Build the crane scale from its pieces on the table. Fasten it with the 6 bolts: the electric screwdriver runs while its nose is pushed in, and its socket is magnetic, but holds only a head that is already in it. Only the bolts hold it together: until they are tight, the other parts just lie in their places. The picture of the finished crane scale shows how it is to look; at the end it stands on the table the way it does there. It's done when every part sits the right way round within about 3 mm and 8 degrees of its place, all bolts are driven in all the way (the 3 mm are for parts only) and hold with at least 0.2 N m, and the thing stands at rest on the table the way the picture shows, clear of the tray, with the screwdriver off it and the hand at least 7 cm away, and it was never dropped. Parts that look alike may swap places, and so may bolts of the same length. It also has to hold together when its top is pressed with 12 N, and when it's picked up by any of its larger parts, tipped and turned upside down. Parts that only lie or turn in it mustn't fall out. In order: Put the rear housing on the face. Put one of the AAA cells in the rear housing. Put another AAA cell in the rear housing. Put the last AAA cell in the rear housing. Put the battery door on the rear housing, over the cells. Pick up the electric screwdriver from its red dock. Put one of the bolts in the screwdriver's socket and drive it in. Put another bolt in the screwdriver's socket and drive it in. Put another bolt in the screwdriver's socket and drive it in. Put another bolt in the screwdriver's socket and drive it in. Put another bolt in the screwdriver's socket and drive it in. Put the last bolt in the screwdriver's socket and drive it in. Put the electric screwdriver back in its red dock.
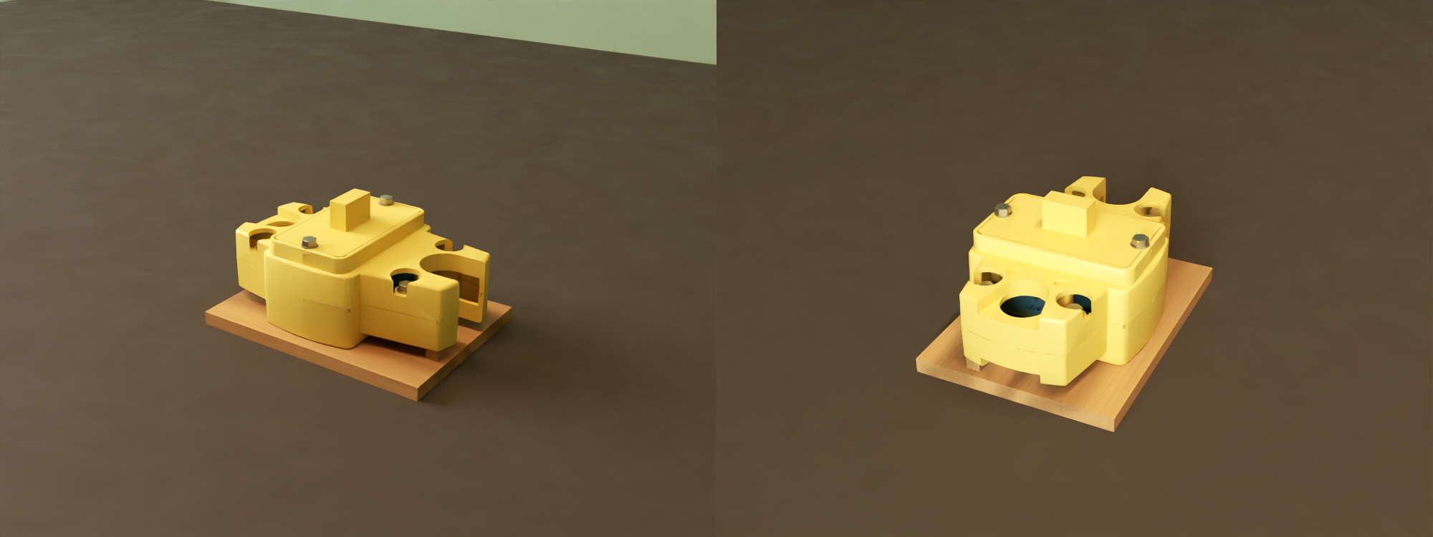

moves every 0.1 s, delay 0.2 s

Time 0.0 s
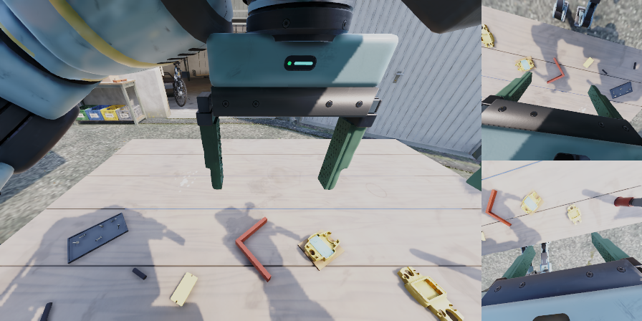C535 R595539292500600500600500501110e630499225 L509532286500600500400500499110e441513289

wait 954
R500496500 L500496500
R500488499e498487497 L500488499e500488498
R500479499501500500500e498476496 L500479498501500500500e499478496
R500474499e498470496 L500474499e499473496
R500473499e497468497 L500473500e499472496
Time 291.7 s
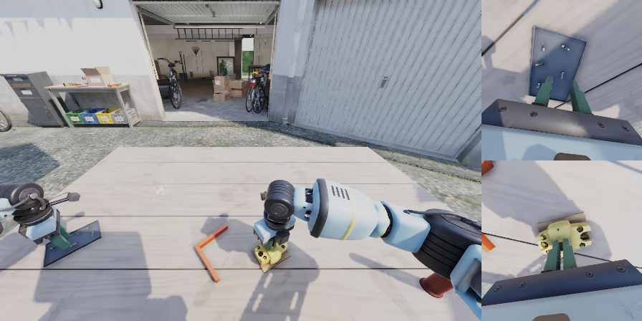C535 R524630320500600501588500547007e595572291 L353634325500600500569500427034e362561251

hold
R502503499
R501503500
hold
R501503501499500499500
R500503501
hold
R500503500
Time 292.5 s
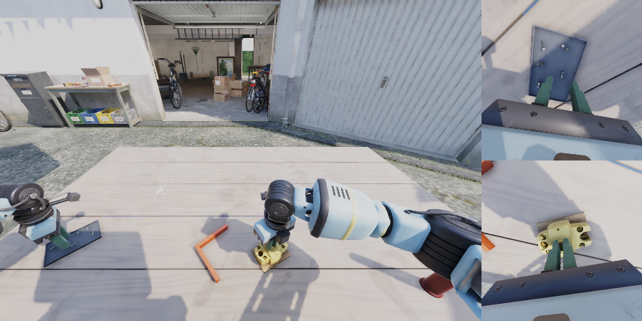C535 R524630321500600500588500548007e595572291 L353634325500600500569500427034e362561251

R500503499
hold
R500503499
hold
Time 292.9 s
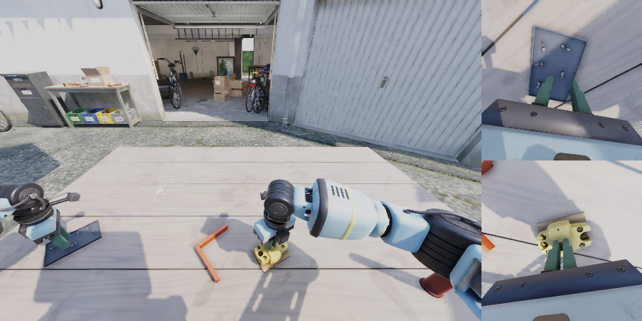C535 R524630320500600500588499548007e595572291 L353634325500600500569500427034e362561251

R501503499
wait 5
R500504500
hold
hold
hold
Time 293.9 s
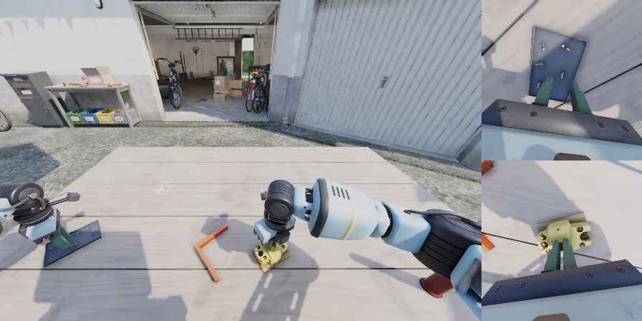C535 R524630321500600501588500548007e595572291 L353634325500600500569500427034e362561251

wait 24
R501503499
R502503498
hold
R502502500
R501502500499500500500
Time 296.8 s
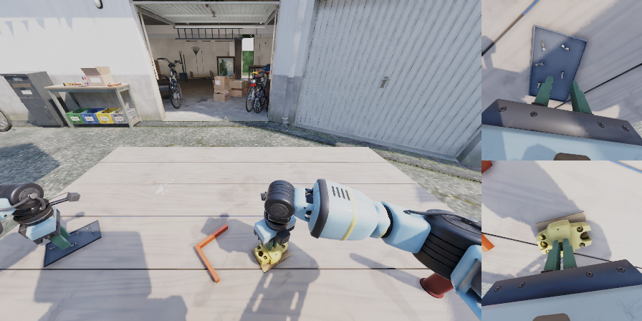C535 R524630320500600500588500548007e595572291 L353634325500600500569500427034e363561251

R501502501
R500502501
hold
R499502500
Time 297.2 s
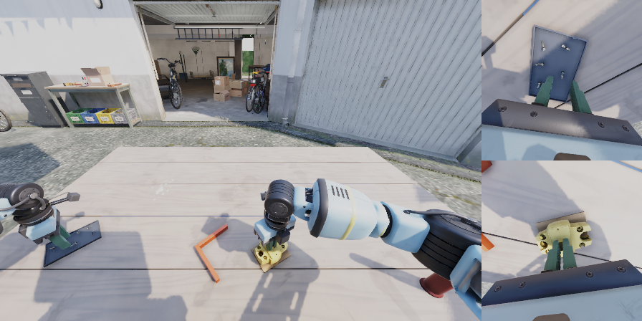C535 R524630320500600500588500548007e595572291 L353634325500600500569500427034e362561251

hold
R499502499
hold
R500502499
R500502498
hold
R501502499
hold
R501502500
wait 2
R500502500
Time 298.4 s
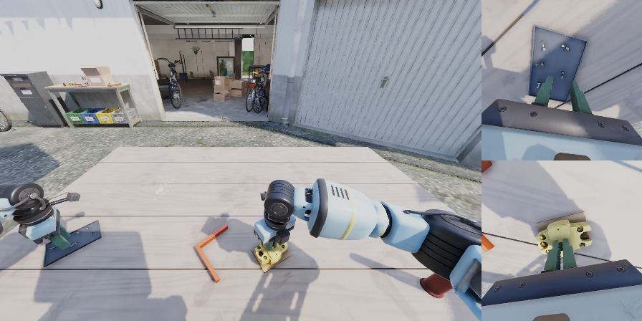C535 R524630320500600500588500548007e595572291 L353634325500600500569500427034e362561251

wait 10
R500502500500500500514
R500502500500500500504
R500501500500500500508
R500500499
R500500499499500500511
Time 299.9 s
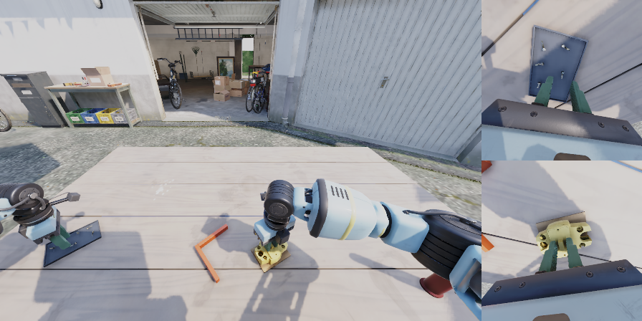C535 R524630320500600500588500548011e595572291 L353634325500600500569500427034e362561251

R500499500
R500497500
hold
hold
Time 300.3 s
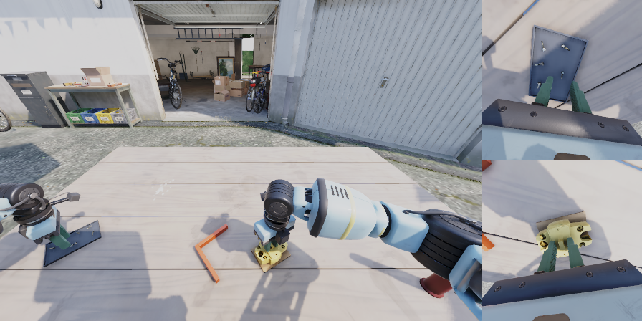C535 R524630320500600499588500548022e595572291 L353634325500600500569500427034e362561251

hold
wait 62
R500495500
R501489500
R504484500
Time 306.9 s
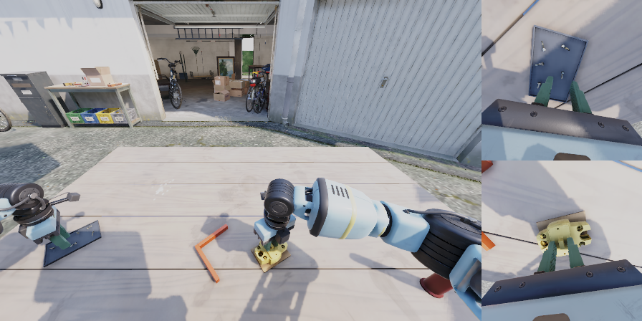C535 R524629320500600499588500548022e595572291 L353634325500600500569500427034e362561251

R509480498500500500503
R520477496
R532475493500500500504e530483488
R540474491
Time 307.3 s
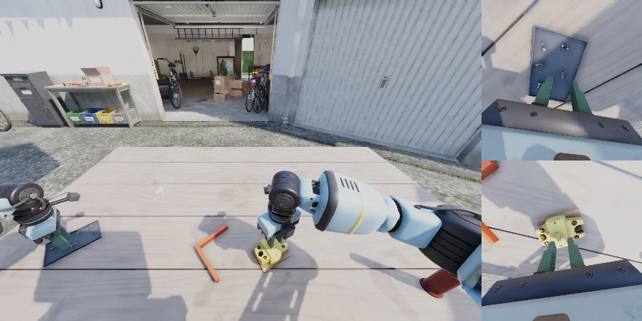C535 R529620319500600499588500548025e600568290 L353634325500600500569500427034e363561251

R544475490500500500503
R545477491
R544477492500500499503
R544478491
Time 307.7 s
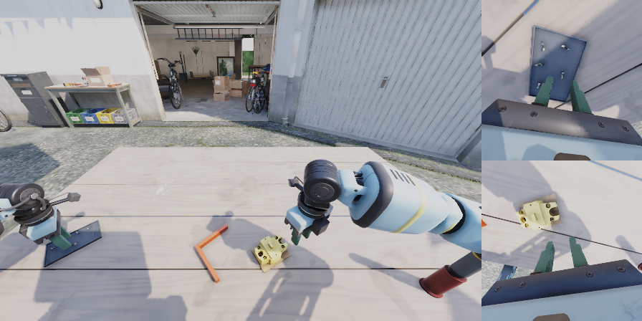C535 R547610316500600500588500548030e616562281 L353635325500600500569500427034e363561251

R545479491
R546479491
R546479490500500500505e527485466
R547479490
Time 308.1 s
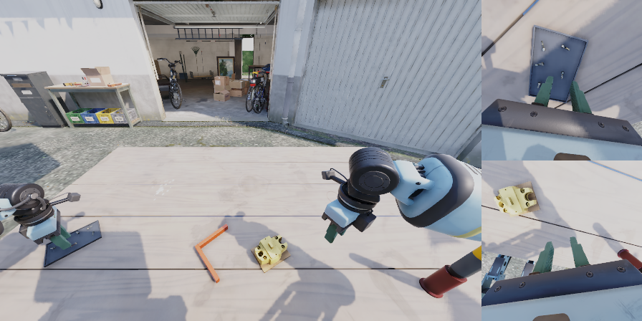C535 R567600312501600500588499548033e629557268 L353635325500600500569500427034e363561251

R546480490499500500503
R546481491
R546482491500500500503
R547482490
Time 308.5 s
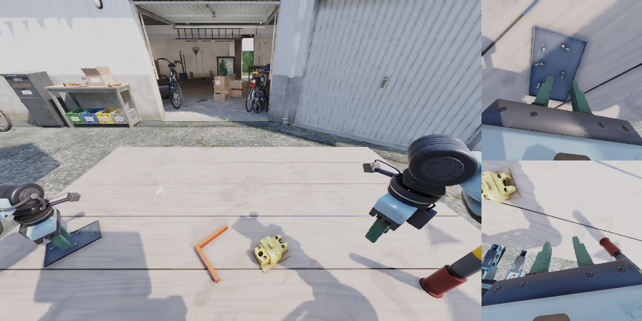C535 R588591307500600500588500548041e639551252 L353635325500600500569500427034e363561251

R548481490
R547482491
R546484491500500499505
R548484490
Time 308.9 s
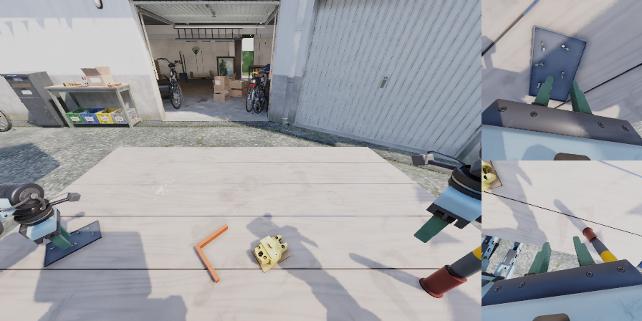C535 R608583303500600500588500548044e644549238 L353635325500600500569500427034e362561251

R547485489
R543487490
R538491492500500500503
R528497495
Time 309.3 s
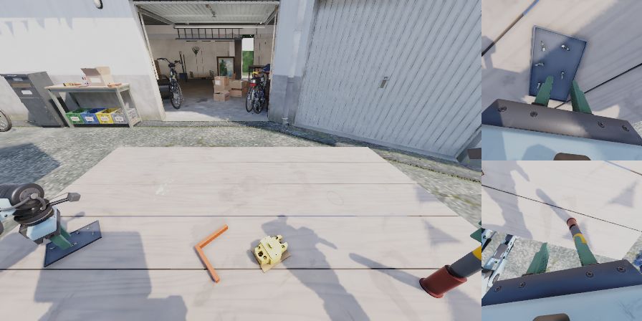C535 R628577299500600500588500548049e646547228 L353635325500600500569500427034e362561251

R516503497
R507503498
hold
hold
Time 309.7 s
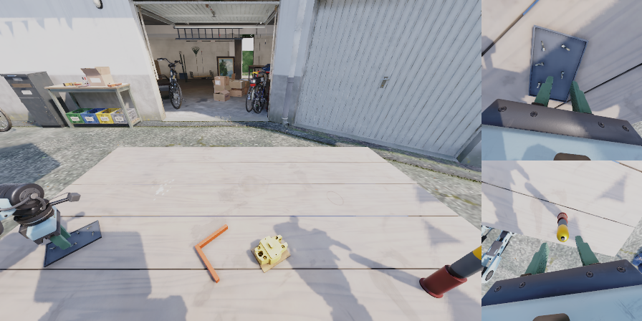C535 R637577297500600500588500548052e647547225 L353635325500600500569500427034e363561251

R500501501
hold
R500500500
hold
hold
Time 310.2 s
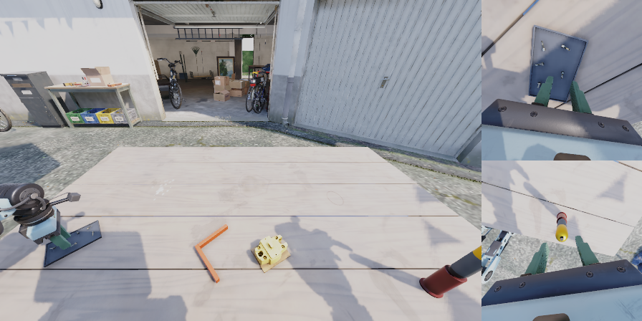C535 R637577297500600500588500548052e647547225 L353635325500600500569500427034e363561251

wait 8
R500501500
R500507500
R500514500500500500497
R500520501500500500507
R500525501
R500528500
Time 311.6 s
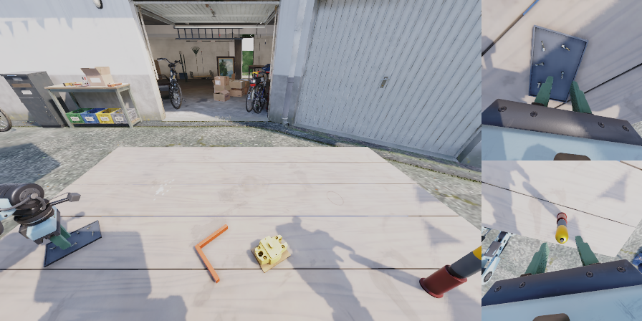C535 R637581297500600500588500548049e647547224 L353635325500600500569500427034e363561251

R501528500
R500526500
R500524500
R500520499
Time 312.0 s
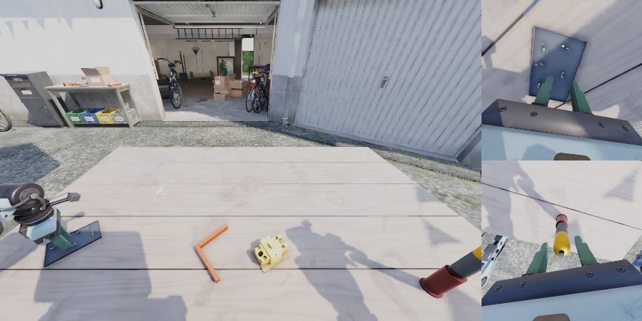C535 R637593297500600500588500548049e647547222 L353635325500600500569500427034e363561251

R500514499
R500507500
hold
hold
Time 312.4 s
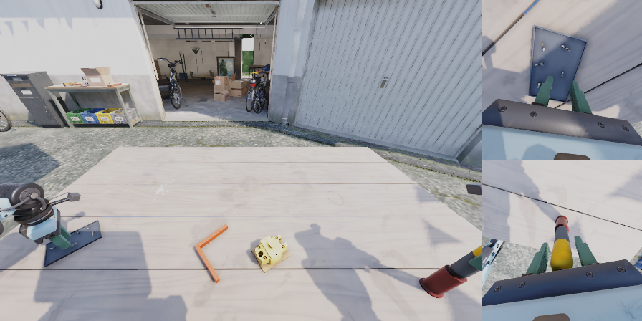C535 R637601297500600500588500548049e647548221 L353635325500600500569500427034e363561251

R500499500500500500460
R500499500500500500460
R500500500500500500460
hold
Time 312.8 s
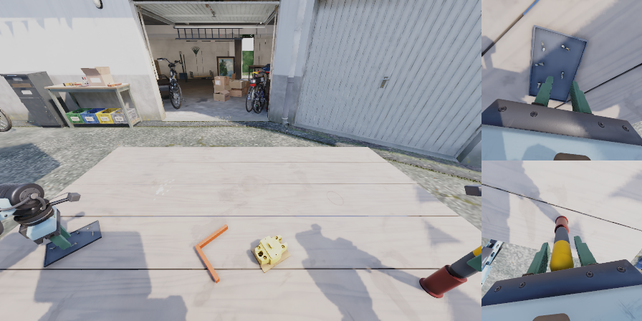C535 R637601297500600500588500548033e647548221 L353635325500600500569500427034e363561251

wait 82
L500501500500499500488
L500503500500498500500
L500505500500498500500
L500505500500498500488
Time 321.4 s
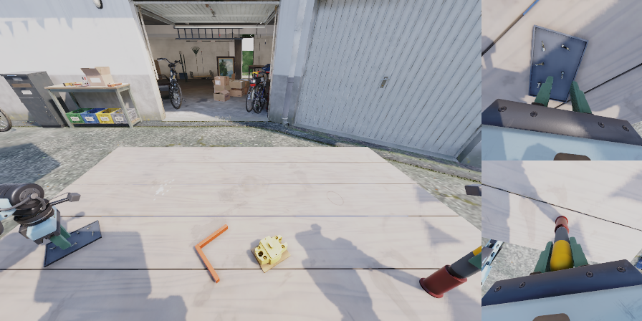C535 R637601297500600500588500548031e647548221 L353635325500600500569500428023e363561251

L500505500500498500500
L500506500500498500500
L500506500500498500500
L500506500500498500500
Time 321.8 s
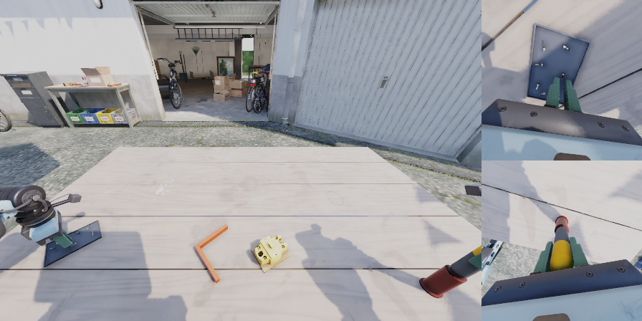C535 R637601297500600500588500548031e647548221 L353637325500600500572500430010e363562252

L500505500500498500500
L500505500
L500504500
L500504500
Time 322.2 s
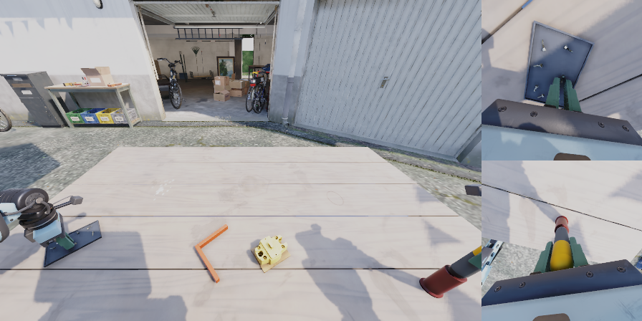C535 R637601297500600500588500548031e647548221 L353640325500600500574500432010e363563252

L500504500
L500504500
L500503500
R500500500 L500500500
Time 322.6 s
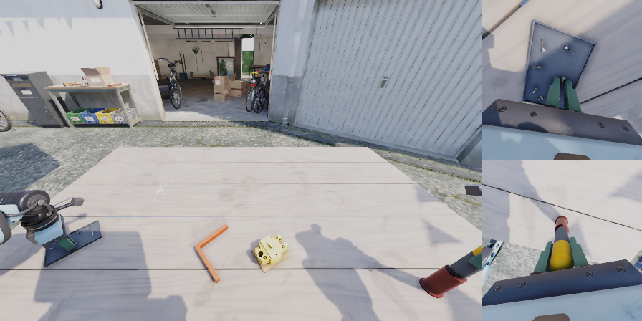C535 R637601297500600500588500548031e647548221 L353641325500600500574500432010e364564252

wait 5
L500500500500500500490
hold
hold
hold
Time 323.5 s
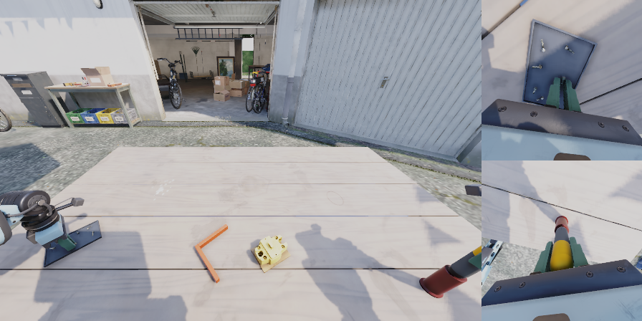C535 R637601297500600500588500548031e647548221 L352641325500600500574500432002e364564252

hold
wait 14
R500496500 L500496500
R500489500 L500490500
R500478500 L505482500501501499500
